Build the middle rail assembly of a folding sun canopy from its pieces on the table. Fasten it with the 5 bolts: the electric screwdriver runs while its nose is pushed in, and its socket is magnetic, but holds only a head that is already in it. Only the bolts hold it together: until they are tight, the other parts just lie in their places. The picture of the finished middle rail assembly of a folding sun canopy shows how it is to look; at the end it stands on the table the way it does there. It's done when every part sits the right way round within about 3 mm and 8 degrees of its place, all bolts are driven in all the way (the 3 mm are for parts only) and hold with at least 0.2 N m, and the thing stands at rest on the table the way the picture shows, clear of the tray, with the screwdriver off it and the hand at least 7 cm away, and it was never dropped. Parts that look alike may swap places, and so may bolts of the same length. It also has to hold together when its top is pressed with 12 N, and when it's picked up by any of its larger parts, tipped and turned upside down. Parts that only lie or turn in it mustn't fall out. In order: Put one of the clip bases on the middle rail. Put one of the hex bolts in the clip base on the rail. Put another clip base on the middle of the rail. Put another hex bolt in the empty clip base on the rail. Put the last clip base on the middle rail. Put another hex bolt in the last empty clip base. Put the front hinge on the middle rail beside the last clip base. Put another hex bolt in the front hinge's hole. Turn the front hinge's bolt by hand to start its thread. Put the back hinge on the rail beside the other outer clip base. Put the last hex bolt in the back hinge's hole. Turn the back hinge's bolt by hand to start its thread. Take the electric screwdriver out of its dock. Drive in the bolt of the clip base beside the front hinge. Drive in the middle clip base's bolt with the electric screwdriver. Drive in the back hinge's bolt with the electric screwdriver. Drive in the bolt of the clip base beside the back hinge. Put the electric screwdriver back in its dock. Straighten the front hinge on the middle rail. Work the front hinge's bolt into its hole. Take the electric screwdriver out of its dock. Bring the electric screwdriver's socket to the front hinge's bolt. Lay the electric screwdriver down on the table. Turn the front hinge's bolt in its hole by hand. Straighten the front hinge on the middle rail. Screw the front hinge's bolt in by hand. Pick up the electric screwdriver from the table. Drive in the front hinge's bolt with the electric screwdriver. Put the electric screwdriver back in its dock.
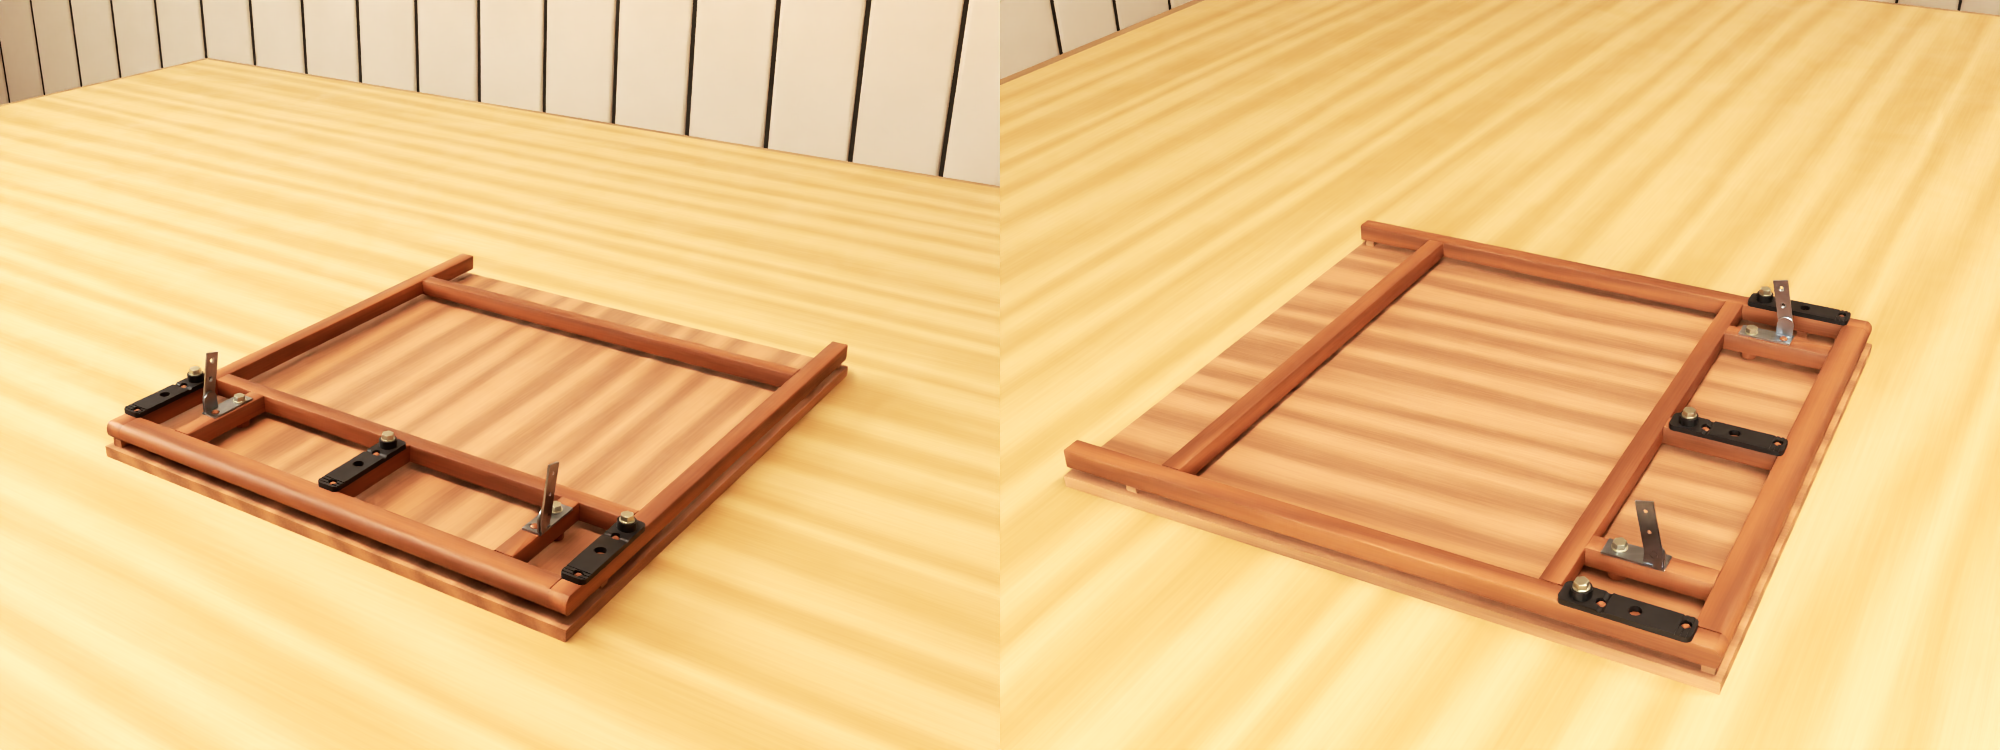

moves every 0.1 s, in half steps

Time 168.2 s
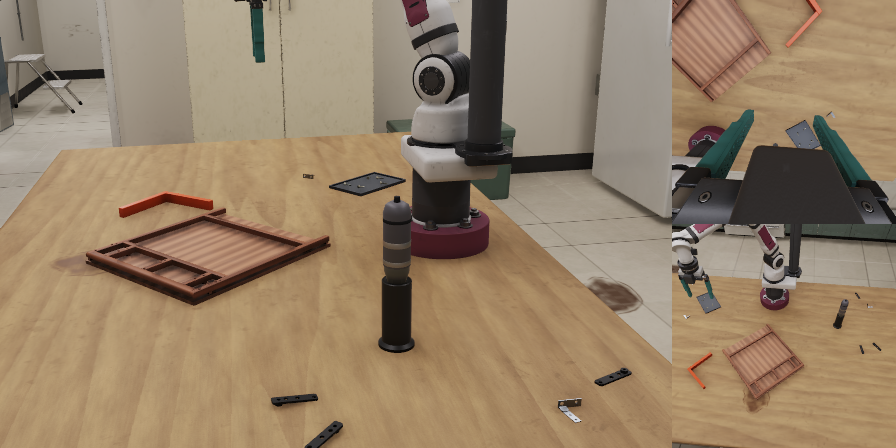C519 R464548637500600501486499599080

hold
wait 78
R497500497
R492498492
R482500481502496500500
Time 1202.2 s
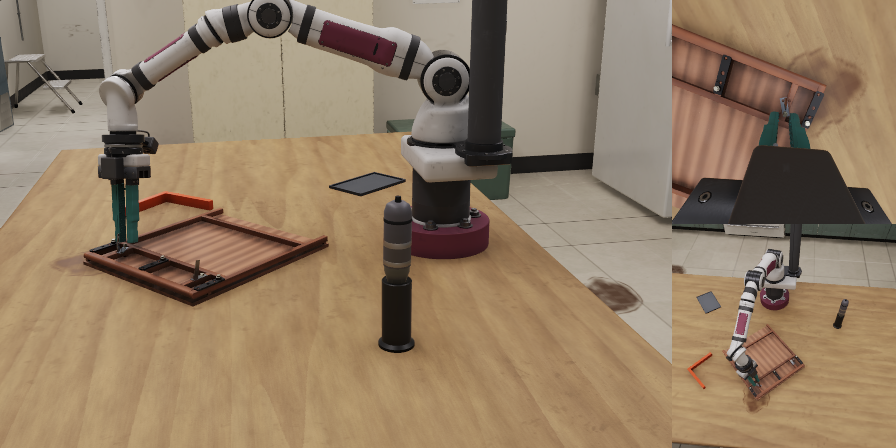C519 R411615567498598479412508546014

R502498500500572484500
R502498500499570485500
R502498500499560487500
R502498500498544489500
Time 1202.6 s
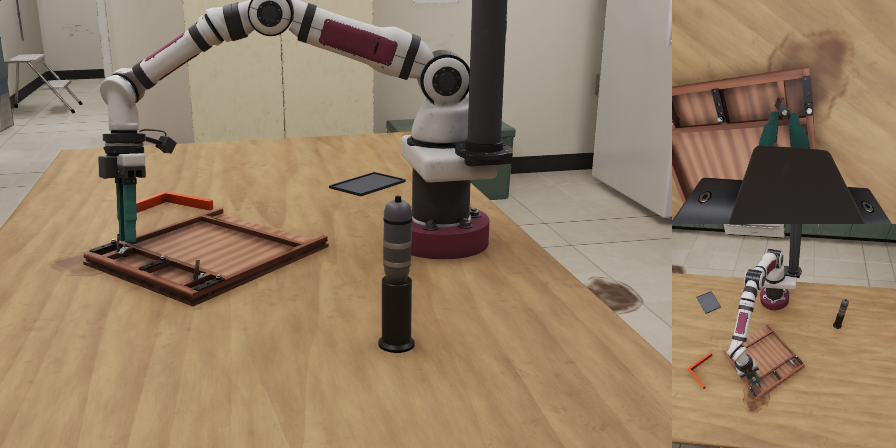C519 R411615567498598480443516580014

R500498500499522494500
R500500500500508498500
hold
hold
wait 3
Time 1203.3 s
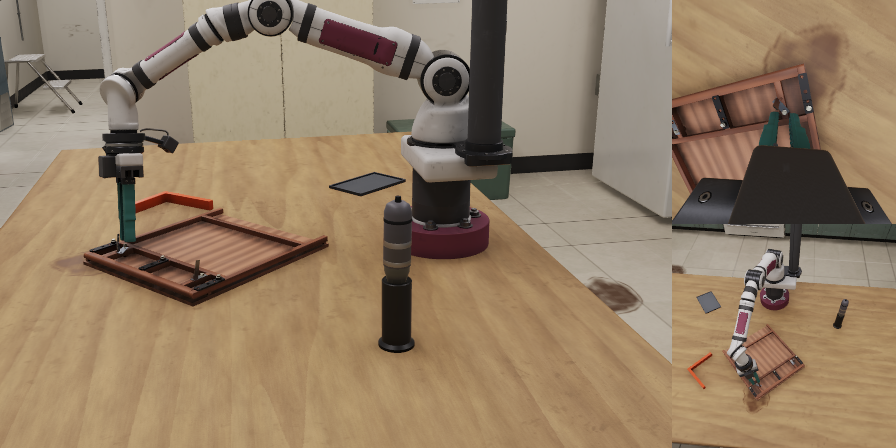C519 R411615567498598480448517584014

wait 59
R500500500500502500500
R500502500498508498500
R498504500498514498500
R498504500499516496500
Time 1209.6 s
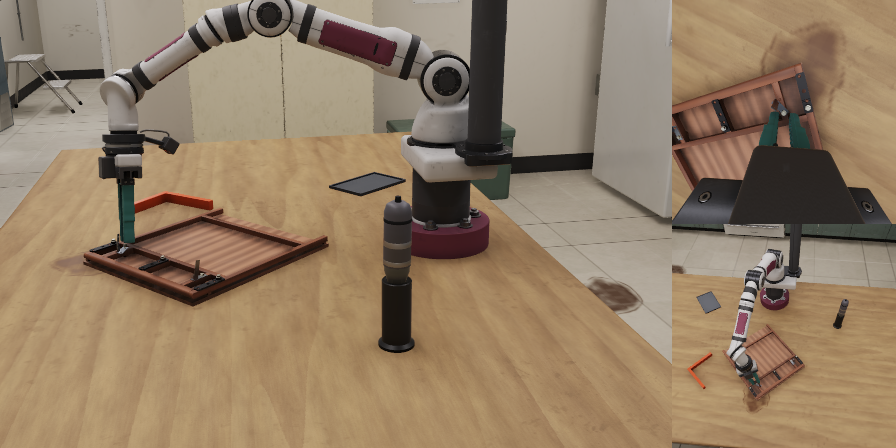C519 R411615567498598479454518587014

R498504500501516496500
R498504498501516496500
R500504498498512498500
hold
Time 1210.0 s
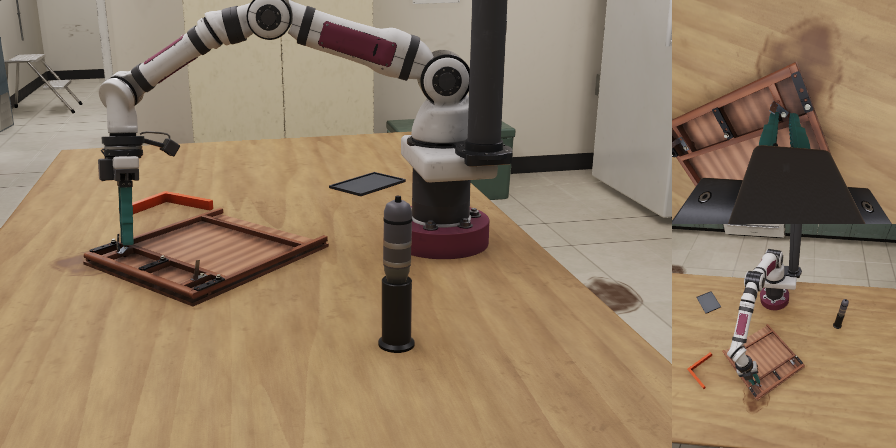C519 R411616566499598479464519591014

R500502500500502500500
R500504498
R500504498
R500504500
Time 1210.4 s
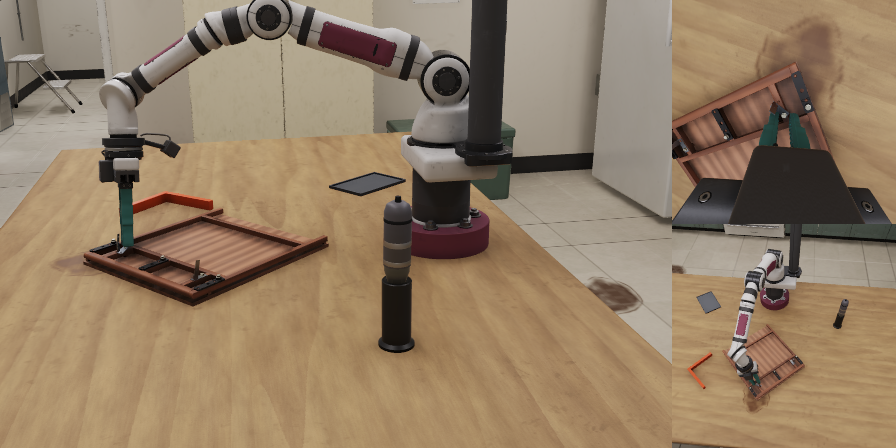C519 R411617566499598479464519591014

hold
R500502500
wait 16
R500502500500500500497
hold
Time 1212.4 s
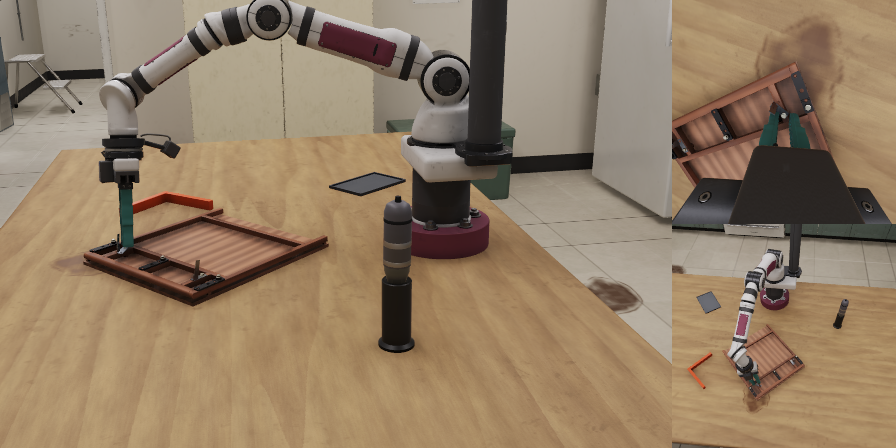C519 R411617566498598479464519591011

R500500500500500500497
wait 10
R500502500
hold
hold
hold
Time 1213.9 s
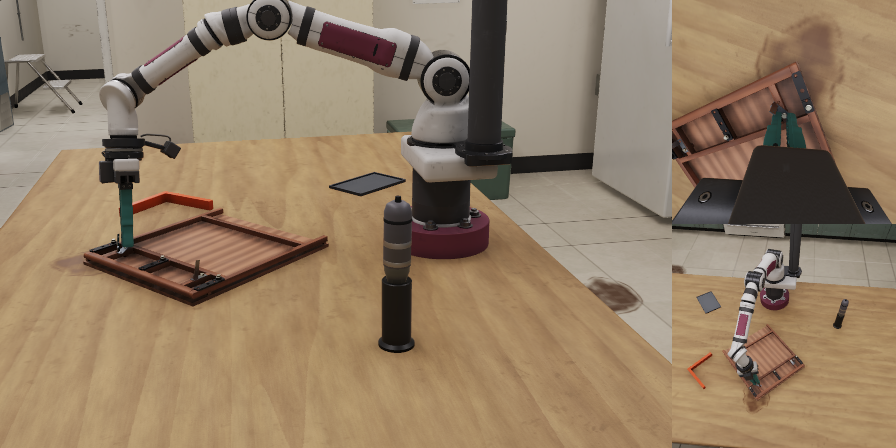C519 R411617566498598479464519591007

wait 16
R500502500500498500500
hold
R500502500500498500500
R500502500500496500500
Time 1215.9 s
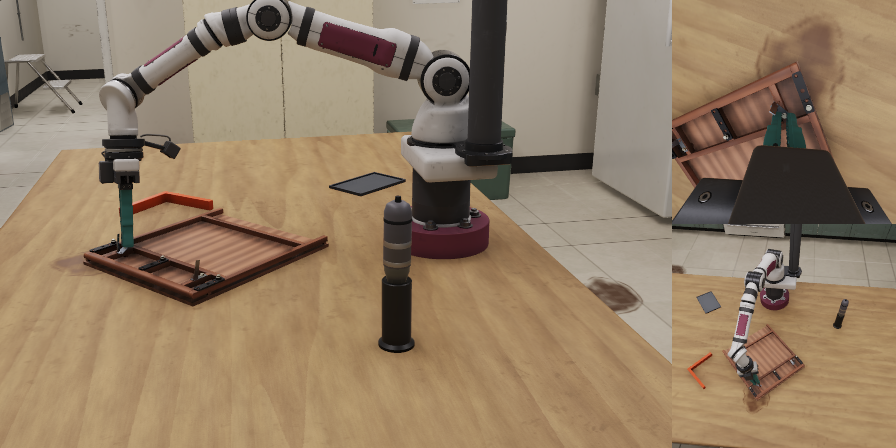C519 R411617566499598479463519591007

hold
hold
R498504498500498502500
hold
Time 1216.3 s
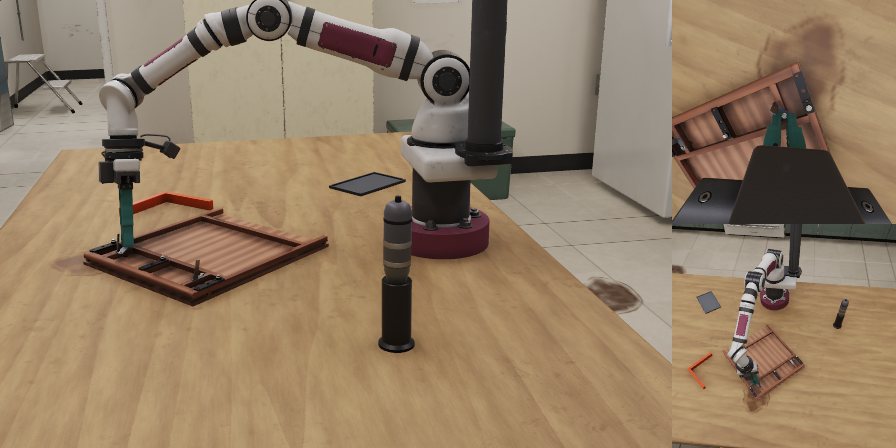C519 R411617566499598479461519590007

R500502500500496502500
hold
R498502500500496500500
hold
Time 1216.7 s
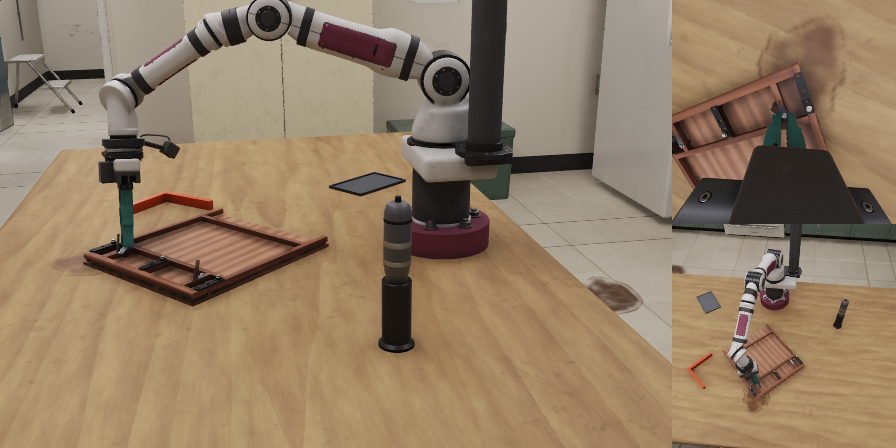C519 R411617566499598479459519589007

hold
R498502500500498502500
R498502500500496502500
hold
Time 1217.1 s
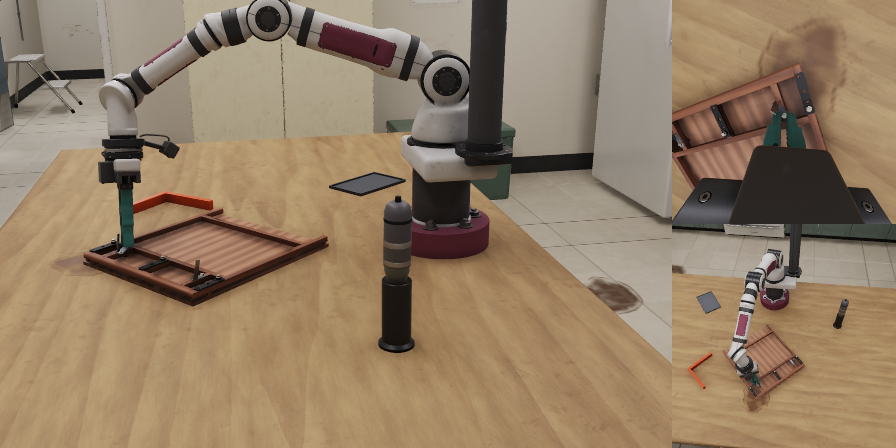C519 R411617566499598479458519589007

R498502500500496502500
hold
hold
R498502500500498502500
R498502500500496502500
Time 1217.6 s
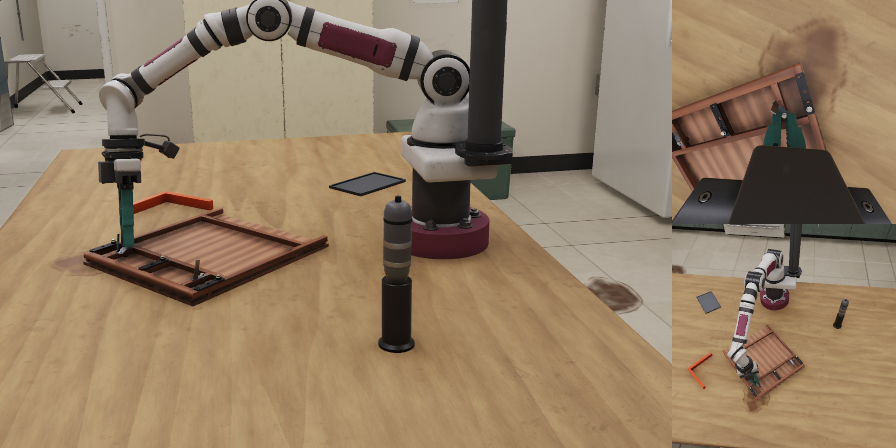C519 R411617566499598479456518588007

hold
hold
R498502500500496502500
hold
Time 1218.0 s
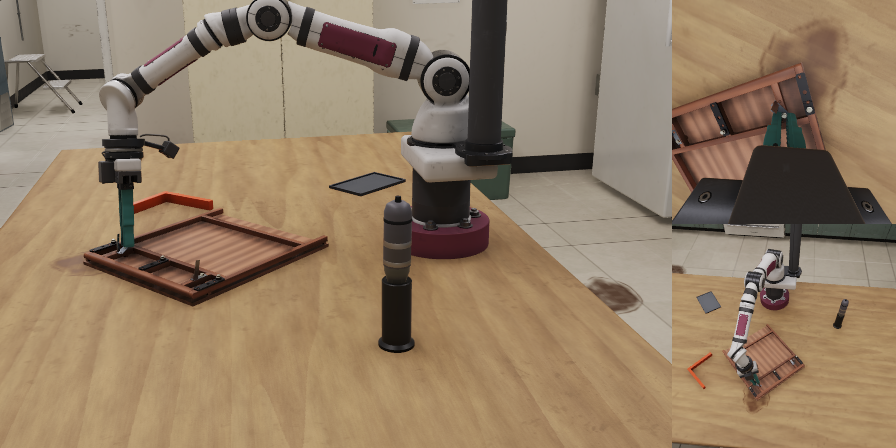C519 R411617566499598479455518587007

hold
R498502500500498500500
R498502500500496502500
hold
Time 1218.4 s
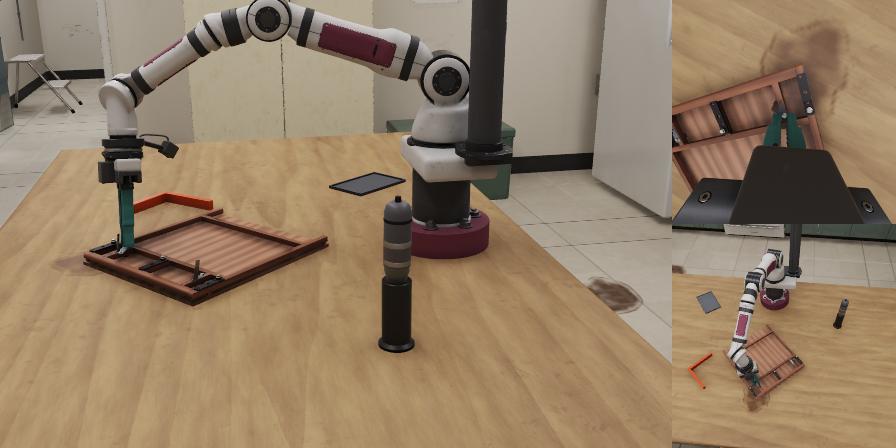C519 R411617566499598479453518586007

R498502498500496502500
hold
hold
R498502500500498502500
